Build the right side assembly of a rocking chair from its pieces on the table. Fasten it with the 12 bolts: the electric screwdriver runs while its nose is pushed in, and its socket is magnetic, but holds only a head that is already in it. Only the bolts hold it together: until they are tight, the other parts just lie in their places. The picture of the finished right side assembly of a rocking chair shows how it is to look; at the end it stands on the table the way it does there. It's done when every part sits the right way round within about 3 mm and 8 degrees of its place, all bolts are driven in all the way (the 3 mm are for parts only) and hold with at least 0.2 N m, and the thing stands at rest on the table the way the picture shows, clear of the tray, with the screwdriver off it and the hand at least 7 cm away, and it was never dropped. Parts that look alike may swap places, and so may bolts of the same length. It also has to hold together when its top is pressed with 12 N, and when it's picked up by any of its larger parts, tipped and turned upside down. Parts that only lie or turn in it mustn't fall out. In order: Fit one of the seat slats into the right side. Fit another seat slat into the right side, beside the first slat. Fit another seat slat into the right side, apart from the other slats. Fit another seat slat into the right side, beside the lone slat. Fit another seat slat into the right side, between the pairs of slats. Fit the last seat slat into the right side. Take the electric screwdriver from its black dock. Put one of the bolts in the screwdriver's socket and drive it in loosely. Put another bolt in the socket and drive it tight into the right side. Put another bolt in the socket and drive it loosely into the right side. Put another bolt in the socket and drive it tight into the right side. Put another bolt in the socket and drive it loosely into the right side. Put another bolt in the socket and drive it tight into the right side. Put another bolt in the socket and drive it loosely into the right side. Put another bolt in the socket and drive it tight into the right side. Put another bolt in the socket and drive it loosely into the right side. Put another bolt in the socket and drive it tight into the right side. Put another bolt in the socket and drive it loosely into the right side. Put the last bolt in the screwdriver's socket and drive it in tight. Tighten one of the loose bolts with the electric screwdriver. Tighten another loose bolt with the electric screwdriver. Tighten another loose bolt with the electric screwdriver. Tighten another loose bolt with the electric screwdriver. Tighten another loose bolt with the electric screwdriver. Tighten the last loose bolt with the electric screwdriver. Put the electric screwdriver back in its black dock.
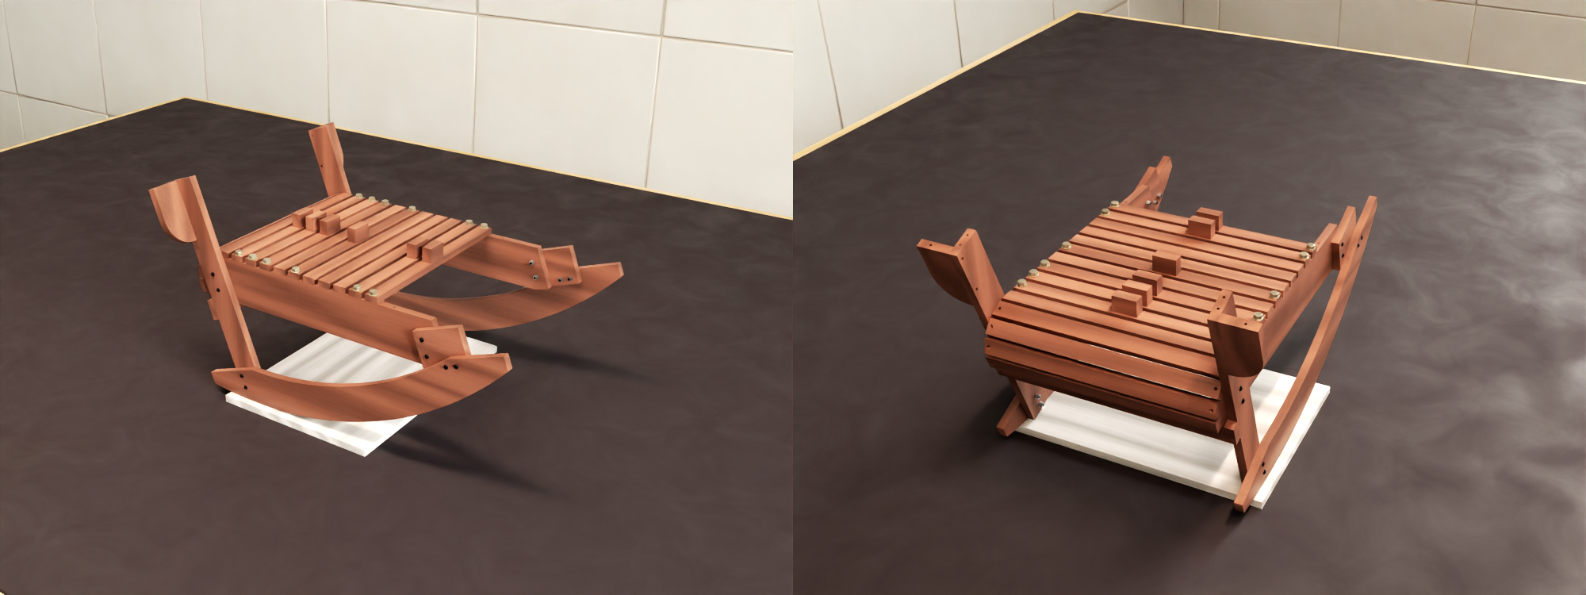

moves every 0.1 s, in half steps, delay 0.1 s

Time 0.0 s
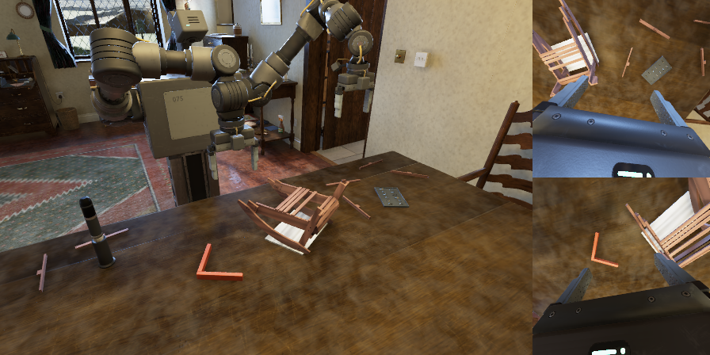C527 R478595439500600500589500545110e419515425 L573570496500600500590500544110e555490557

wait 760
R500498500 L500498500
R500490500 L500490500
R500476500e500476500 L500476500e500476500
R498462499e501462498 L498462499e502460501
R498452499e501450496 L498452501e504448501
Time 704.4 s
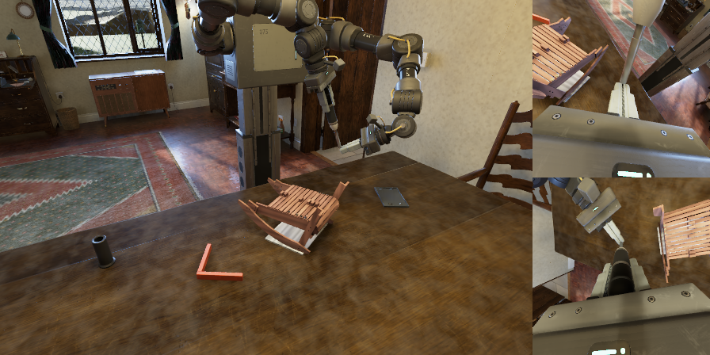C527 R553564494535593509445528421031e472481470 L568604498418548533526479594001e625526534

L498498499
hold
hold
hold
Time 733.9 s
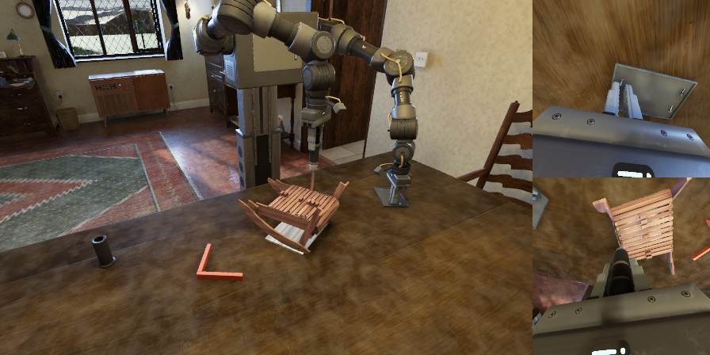C527 R540590473501600500440500420031e485491472 L624658496500600500506500600009e624541538

R500506500 L500508500
R500506500 L502506501
R500506500 L502506501
L500506500
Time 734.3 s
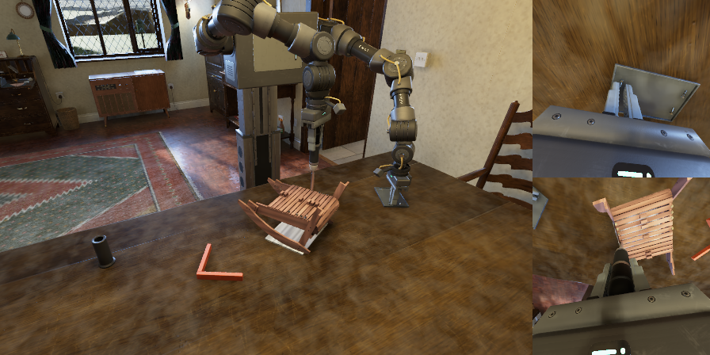C527 R540590473501600500440500420031e485491472 L624660497500600500506500600009e624543538

L500506500
hold
L502504499
R500506500
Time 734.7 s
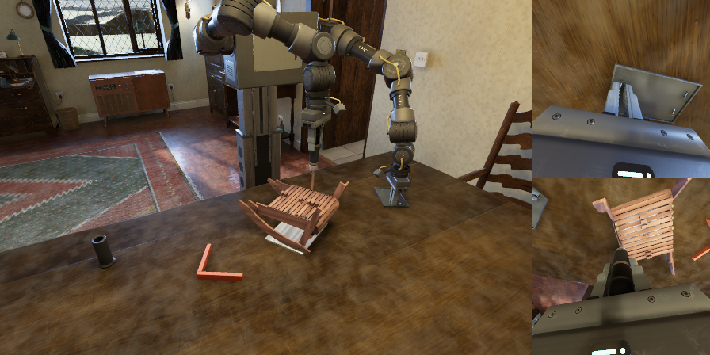C527 R540590473501600500440500420031e485491472 L624661497500600500506500600009e623543538

L500502500
R500506500
R500506500
hold
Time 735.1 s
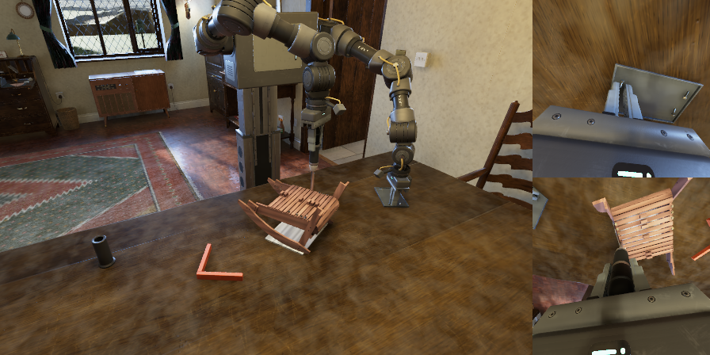C527 R540591473501600500440500420031e485492472 L624661496500600500506500600009e623544538

R500506500
hold
R500506500
hold
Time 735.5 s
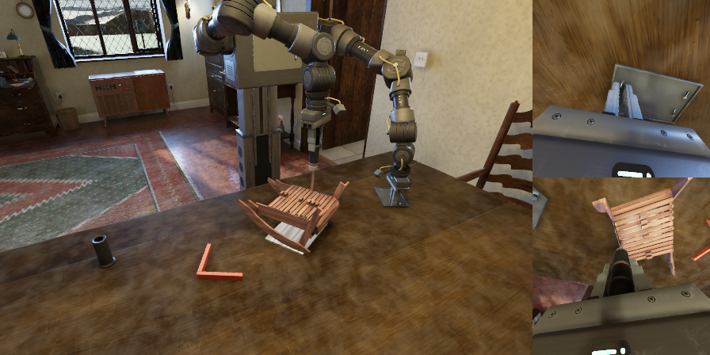C527 R540591473501600500440500420031e485492472 L624661496500600500506500600009e623544538

hold
hold
R500506500
hold
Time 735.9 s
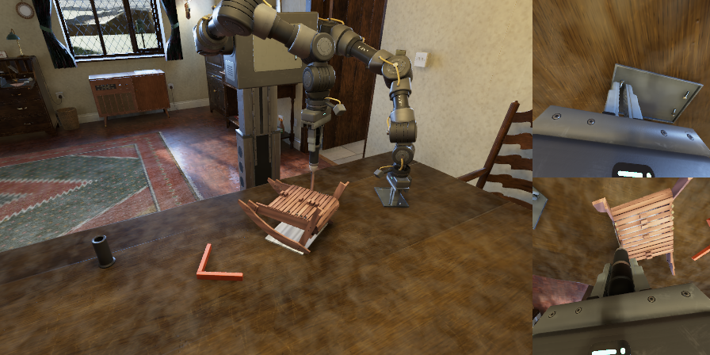C527 R540591473501600500440500420031e485492472 L624661496500600500506500600009e623544538

hold
hold
hold
R499506502
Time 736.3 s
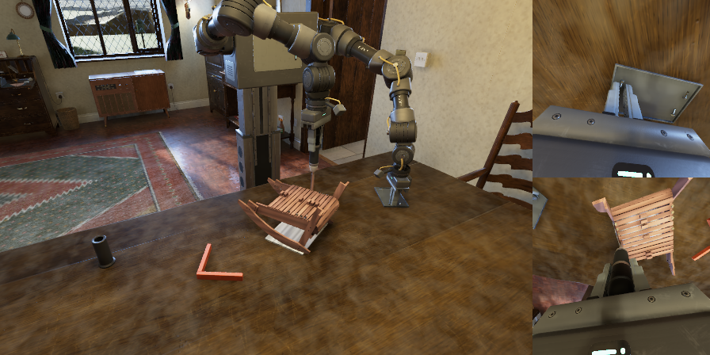C527 R540591473501600500440500420031e485492472 L624661496500600500506500600009e623544538

hold
R500506500
hold
R500506500500500500500
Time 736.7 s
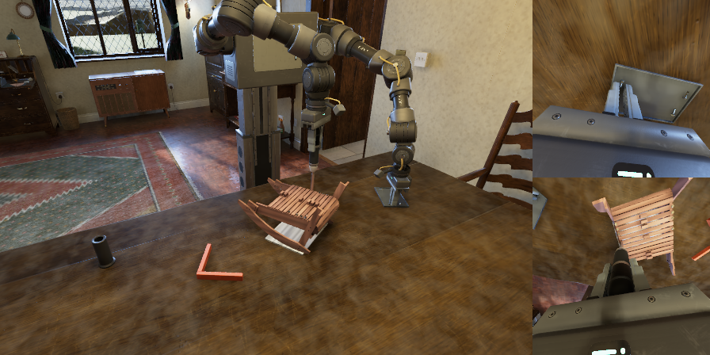C527 R540591473501600500440500420031e485492472 L624661497500600500506500600009e623544538

R500506500
hold
hold
R500506500
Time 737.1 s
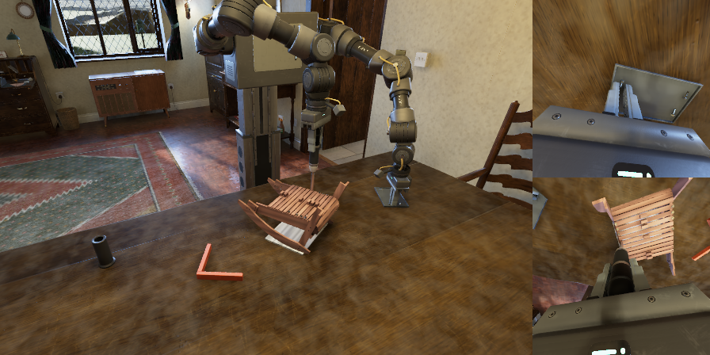C527 R540591473501600500440500420031e485492472 L624661497500600500506500600009e623544538

hold
R500506500
hold
R500506500
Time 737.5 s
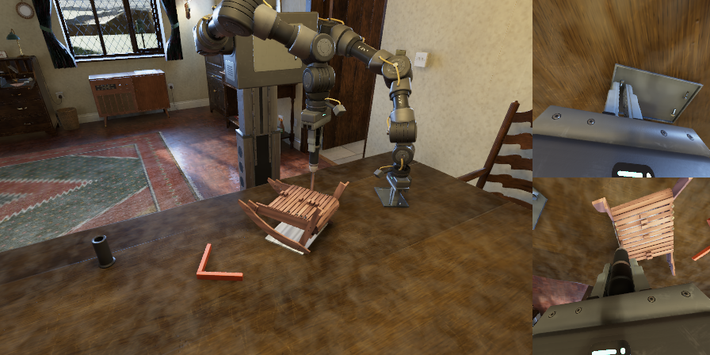C527 R540591473501600500440500420031e485492472 L624661497500600500506500600009e623544538

R500508500
hold
hold
R498506499
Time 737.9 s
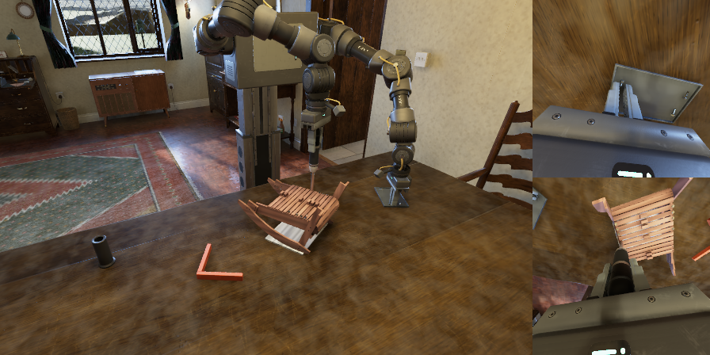C527 R540592473501600500440500420031e485492472 L624661497500600500506500600009e623544538

hold
hold
hold
hold
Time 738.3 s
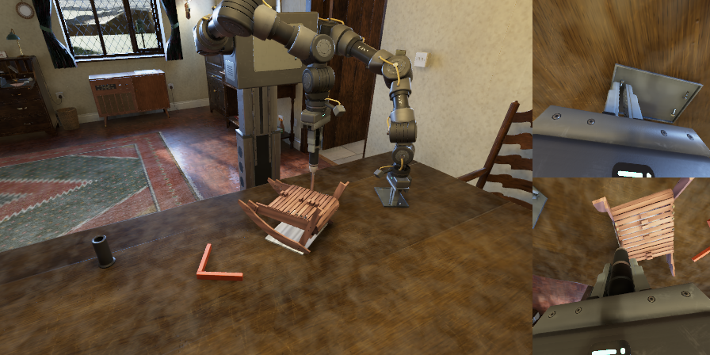C527 R539592473501600500441500419031e485492472 L624661497500600500506500600009e623544538

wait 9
L500500500500500500491
R500500500
R494496498501500496500
R479498494504500485500
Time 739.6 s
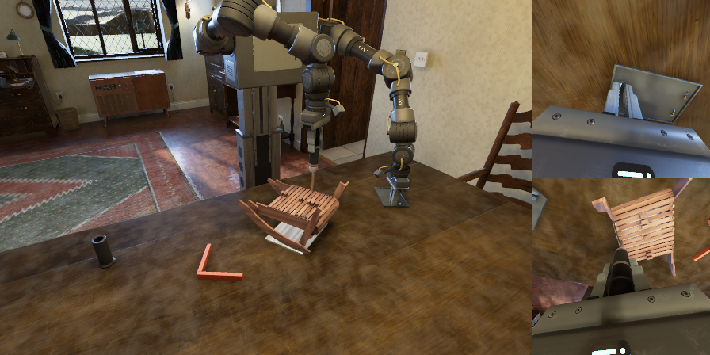C527 R539591473501600500440500420031e485492472 L624661497500600500506500600006e623544538

R462502487509500474500
R454506485511500468500e378518462
R454508485511500468500
R456512486509500469500 L498496499
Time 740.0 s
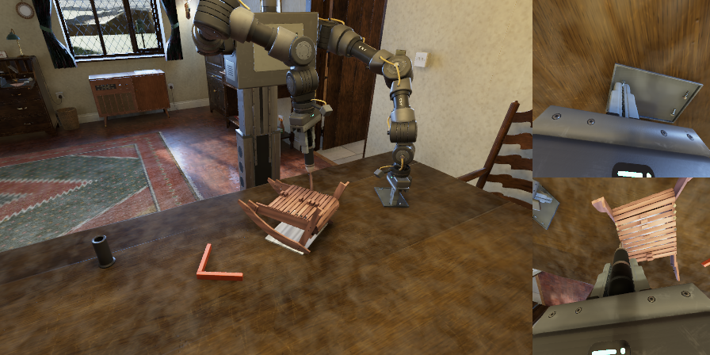C527 R534591472514599504441511420031e467494466 L624661497500600500506500600002e623544538

R458514486509500469500 L502492501
R460516487508500471500 L502486501
R464516488507500475500 L500484500
R479510494504500485500
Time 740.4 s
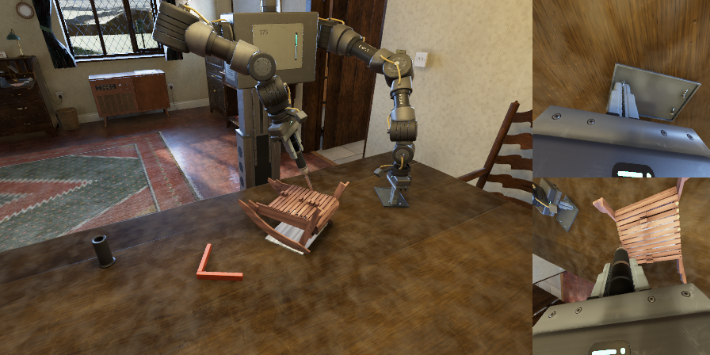C527 R524594469540591511447533422031e441503463 L624659497500600500506500600002e624542538

R492502498
R501494502
R503490503
R498482501
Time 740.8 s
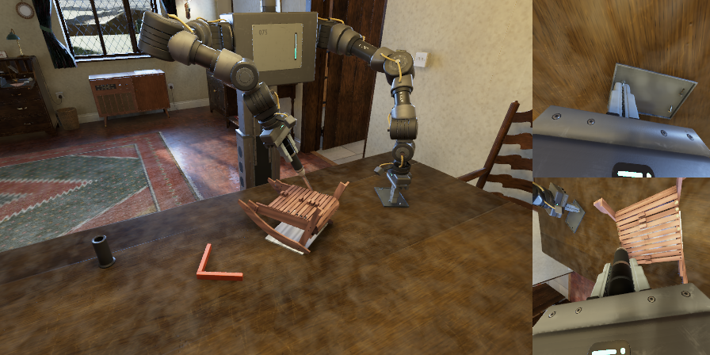C527 R521595468546588513450538422031e434506463 L624658496500600500506500600002e624541538

R490476497
R485470496
R484460498
R482440497499500502500e481454509
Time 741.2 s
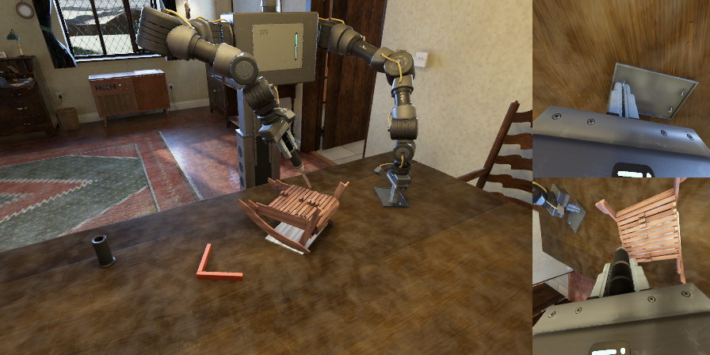C527 R520591467545588513450538422031e432503464 L624658496500600500506500600002e624541538

R486420498499500504500
R502412507498500506500
R522416519498500508500
R544422527498500508500 L502498501
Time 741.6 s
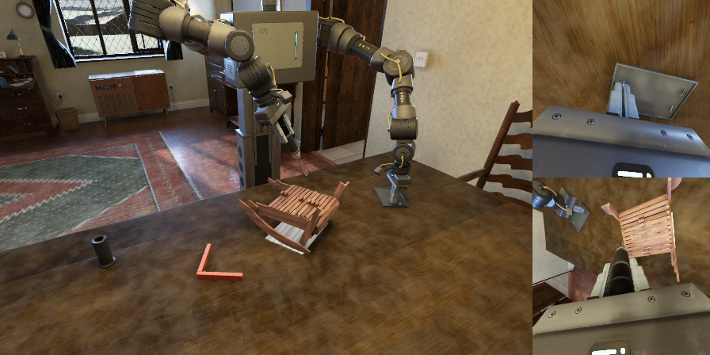C527 R518577467543589512448536422031e430493466 L624658496500600500506500600002e624541538

R559430533498500506500e563440512
R565430535498500506500 L502500501
R563430534498500506500
R555434532498500506500
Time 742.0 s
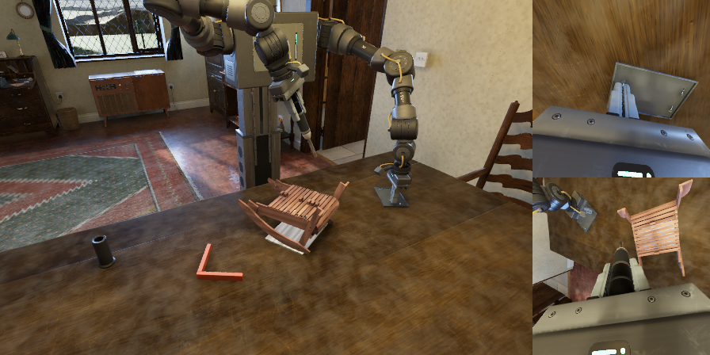C527 R528562473538592511447532422031e442480468 L624658496500600500506500600002e624541538

R546444529499500504500
R534458520499500502500
R523472513
R510486507500500500500
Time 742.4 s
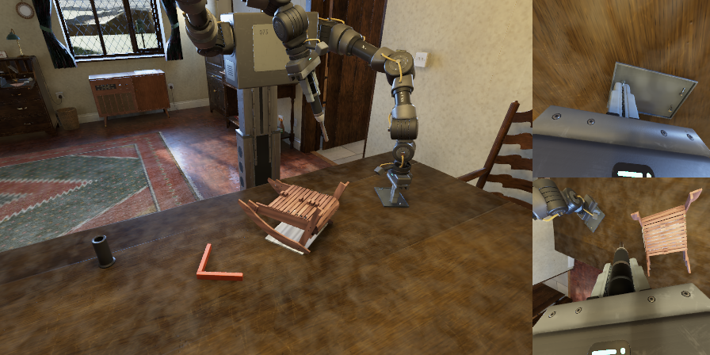C527 R538551479535593510445529421031e452472471 L624658496500600500506500600002e624541538

hold
hold
hold
hold
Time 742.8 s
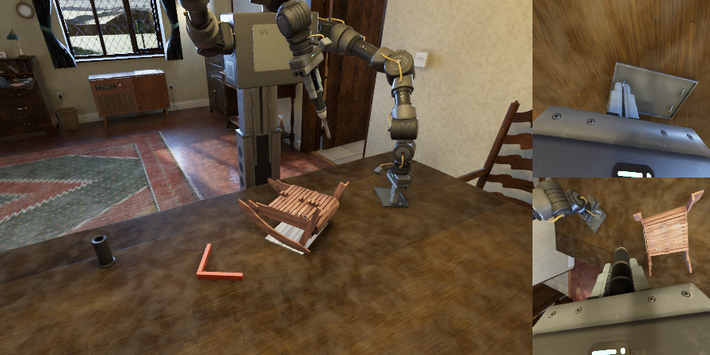C527 R540549480535593510445529421031e454471472 L624658496500600500506500600002e624541538

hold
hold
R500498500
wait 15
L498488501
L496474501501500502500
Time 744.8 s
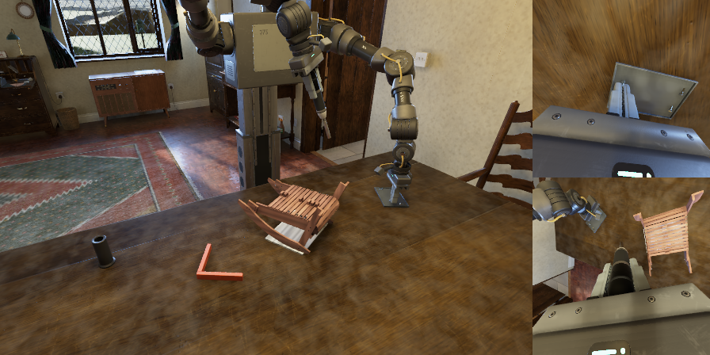C527 R540549479535593510445529421031e454471472 L624658496500600500506500600002e624541538

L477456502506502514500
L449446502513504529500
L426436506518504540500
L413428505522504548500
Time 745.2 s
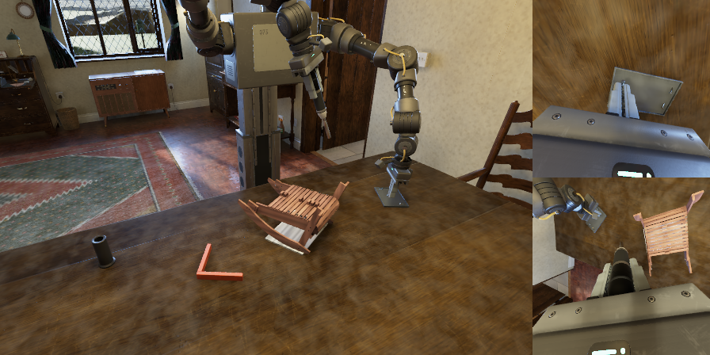C527 R540549480535593510445529421031e454471472 L619650497491599504508497600003e627535538

L409424506523506550500
L408422503523506552500
L408420501520506553500
L407418497520506553500
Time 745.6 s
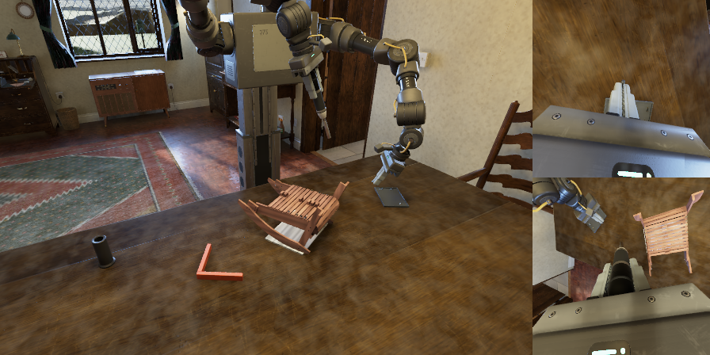C527 R540549479535593510445529421031e454471472 L601636498459589519514485598002e625531535

R506502510 L411418498520504553500
R515510521 L413418500520504553500
R529520537 L416420502519504551500
R543530556 L418420502518504549500e486506492
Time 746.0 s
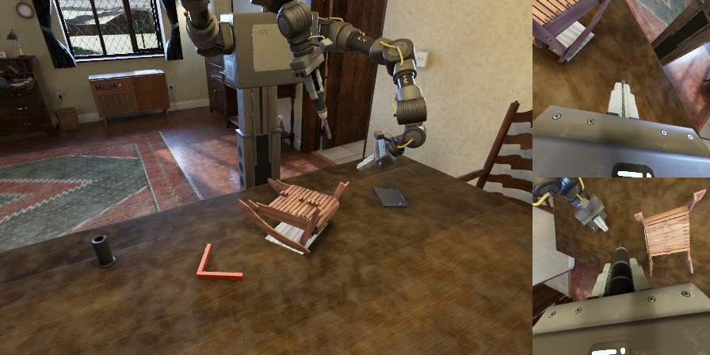C527 R541550481535593510445529421031e456471472 L585621497434569530523480595002e619530531

R544534558 L435436503515502542500
R538534548e555512505 L458454503510500530500
R527528530 L475474499506500516500
R516524517 L490490499502500507500
